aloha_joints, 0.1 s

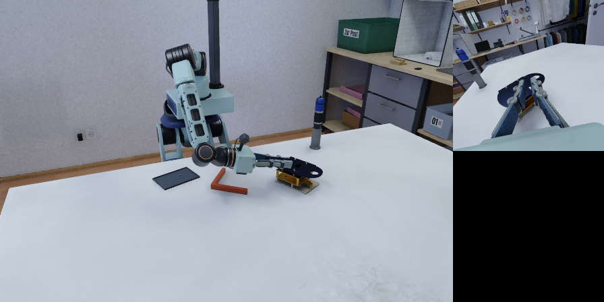R joints 24 71 17 74 66 74 39, 642 131 107, 16 97 -20, 99 -16 1, 14. Torso joints 315. Base. Camera 1581 -430 663, -85 32 -43, 35 93 -1
[0.420, 1.236, 0.292, 1.294, 1.146, 1.288, 0.680, 0.10, 0.315, 0.000, 0.000, 0.000]

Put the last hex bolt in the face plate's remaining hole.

[0.423, 1.224, 0.288, 1.307, 1.142, 1.285, 0.681, 0.10, 0.315, 0.000, 0.000, 0.000]
